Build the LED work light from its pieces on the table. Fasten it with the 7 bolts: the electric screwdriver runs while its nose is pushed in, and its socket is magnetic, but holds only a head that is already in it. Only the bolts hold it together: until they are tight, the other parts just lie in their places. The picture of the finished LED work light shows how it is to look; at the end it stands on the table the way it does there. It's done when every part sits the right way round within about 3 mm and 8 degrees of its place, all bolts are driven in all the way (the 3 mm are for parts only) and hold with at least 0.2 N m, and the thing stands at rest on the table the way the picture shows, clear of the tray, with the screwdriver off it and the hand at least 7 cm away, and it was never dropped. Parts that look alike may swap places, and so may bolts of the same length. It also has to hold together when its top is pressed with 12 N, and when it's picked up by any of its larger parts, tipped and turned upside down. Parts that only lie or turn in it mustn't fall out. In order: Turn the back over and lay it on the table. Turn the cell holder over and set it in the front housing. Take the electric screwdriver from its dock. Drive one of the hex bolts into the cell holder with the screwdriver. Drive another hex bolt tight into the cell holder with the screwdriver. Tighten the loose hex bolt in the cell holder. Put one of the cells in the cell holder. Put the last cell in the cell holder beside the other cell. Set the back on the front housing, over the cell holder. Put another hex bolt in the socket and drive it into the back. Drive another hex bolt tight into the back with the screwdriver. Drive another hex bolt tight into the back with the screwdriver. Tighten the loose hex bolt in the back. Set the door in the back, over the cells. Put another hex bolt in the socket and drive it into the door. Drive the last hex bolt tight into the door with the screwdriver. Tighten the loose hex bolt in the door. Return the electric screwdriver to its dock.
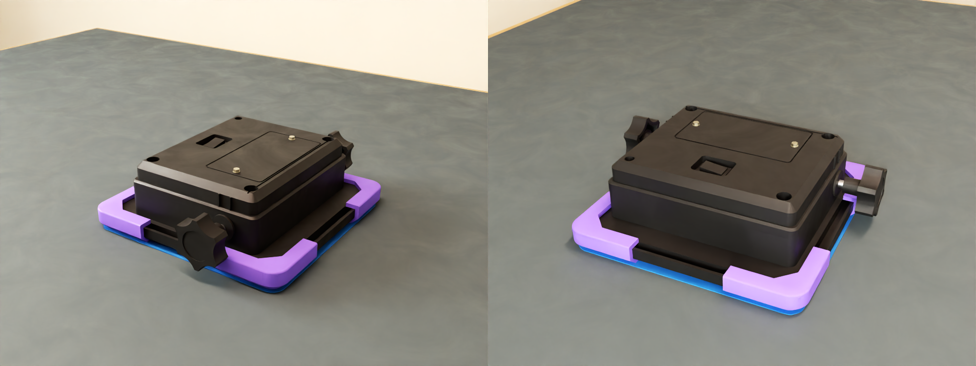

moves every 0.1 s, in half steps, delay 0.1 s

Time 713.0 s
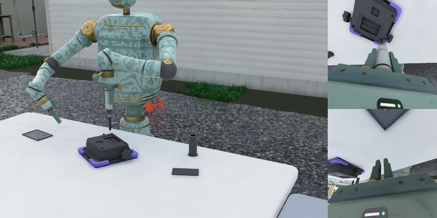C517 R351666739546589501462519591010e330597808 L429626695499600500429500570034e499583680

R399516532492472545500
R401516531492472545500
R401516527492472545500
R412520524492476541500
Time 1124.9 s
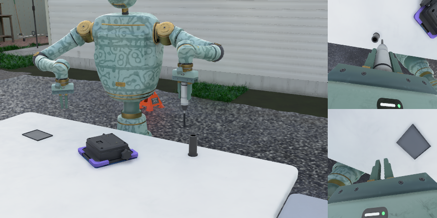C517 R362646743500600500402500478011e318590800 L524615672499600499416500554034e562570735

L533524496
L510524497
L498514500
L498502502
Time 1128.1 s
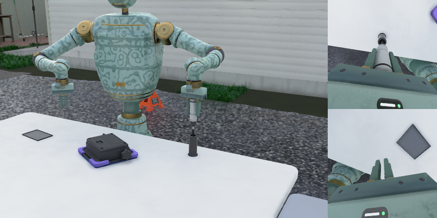C517 R362646743500600500402500478011e318590800 L529637671499600499416500554034e561577737

L498538500
L498522500
L500514502
L502508502
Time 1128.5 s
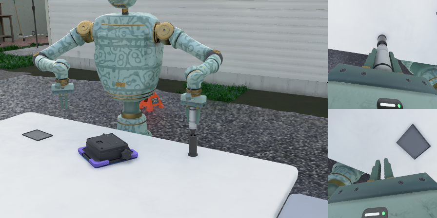C517 R362646743500600500402500478011e318590800 L529644671499600499416500554034e559581737

L502508502
L502508500
L500508500
L500508500
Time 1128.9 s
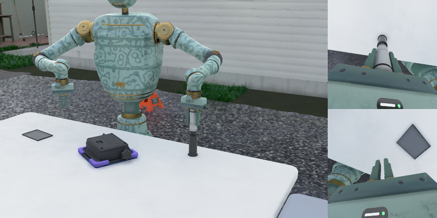C517 R362646743500600500402500478011e318590800 L530646671499600499416500554034e559582737

L500508502
L500504502
hold
hold
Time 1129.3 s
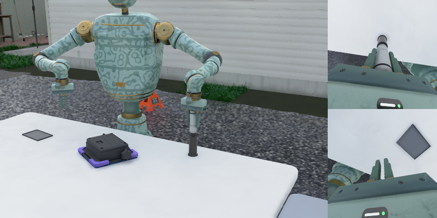C517 R362646743500600500402500478011e318590800 L530648671499600499416500554034e559582737

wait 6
L500500500498500500528
hold
L500500500500500500500
hold
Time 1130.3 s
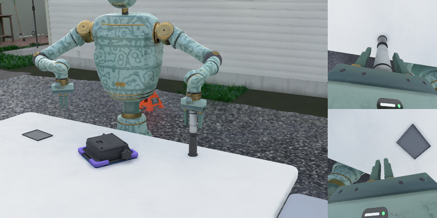C517 R362646743500600500402500478011e318590800 L530648671499600498416500554062e559582737

L500498502
L500488502
L498476502
L498454502
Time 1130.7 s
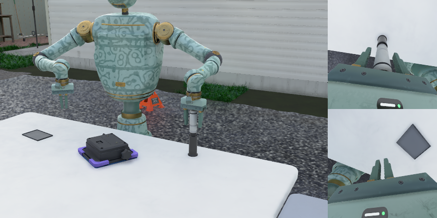C517 R362646743500600500402500478011e318590800 L529645671500600499416500554062e559581737

L498436502
L500424502
L500420502
L500422500
